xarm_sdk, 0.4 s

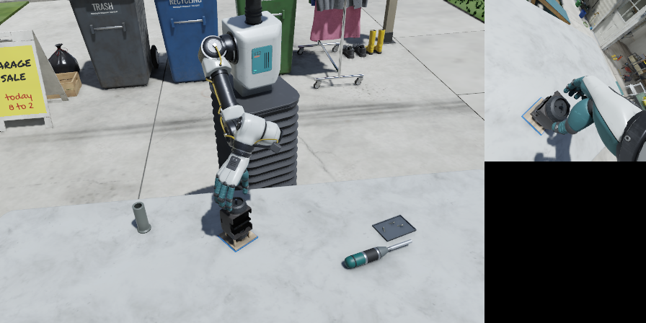R 598 -323 927, -2 0 -100, 54 -84 -1, 73, tips 15 3 125, 21 91 126, 4 91 126, -13 90 121, -27 91 108. Base. Camera 1513 -626 1750, -77 28 -58, 38 92 -6
arm.set_servo_cartesian([597.7, -322.6, 927.3, -179.3, 1.2, 32.4])
arm.set_gripper_position(643)
arm.move_thumb(14.8, 3.2, 124.8)
arm.move_index(20.7, 90.7, 125.6)
arm.move_middle(3.8, 91.1, 125.8)
arm.move_ring(-13.0, 90.2, 121.3)
arm.move_little(-27.5, 91.1, 108.4)
base.move(0.0, 0.0, 0.0)

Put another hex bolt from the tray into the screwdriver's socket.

arm.set_servo_cartesian([597.3, -322.4, 945.3, -179.3, 1.2, 32.4])
arm.set_gripper_position(654)
arm.move_thumb(14.9, 2.3, 124.7)
arm.move_index(20.6, 91.3, 125.6)
arm.move_middle(3.8, 91.7, 125.8)
arm.move_ring(-13.0, 91.7, 121.4)
arm.move_little(-27.5, 93.1, 107.4)
base.move(0.1, 0.0, 0.0)
